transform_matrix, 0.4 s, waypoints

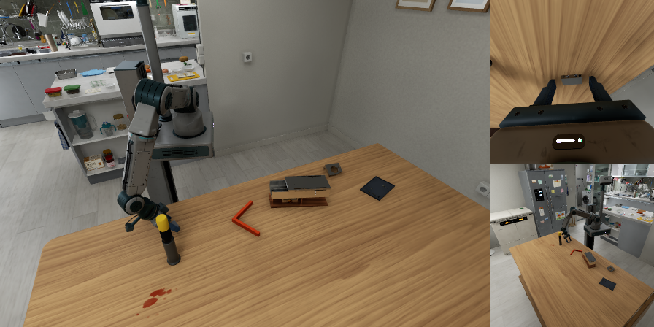R 1 -433 20, 41 28 -87, -57 82 -1, 65. Base. Camera 246 -1139 811, 6 81 -59, 100 -9 -2
matrix: -0.712 -0.572 0.407 0.001 -0.501 0.820 0.276 -0.433 -0.492 -0.007 -0.871 0.020; gripper: 0.065
base: 0.000 0.000 0.000

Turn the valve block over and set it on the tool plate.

matrix: -0.820 -0.572 0.011 0.006 -0.572 0.820 0.002 -0.430 -0.010 -0.004 -1.000 0.021
